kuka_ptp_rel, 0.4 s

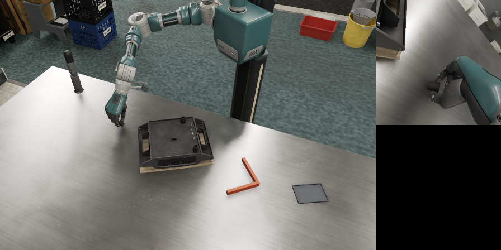R joints 77 37 -90 88 59 -49 29, 641 -73 25, 3 -6 -100, 87 50 0, 10, tips 16 29 124, 16 64 126, 6 44 69, -10 41 61, -22 40 55. Torso joints 600. Base. Camera 1004 898 1010, -43 -56 -71, -80 60 1

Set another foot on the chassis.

PTP_REL {A1 -3.97, A2 1.40, A3 5.86, A4 -8.11, A5 23.51, A6 4.23, A7 -16.60}
GRIP(0.0)
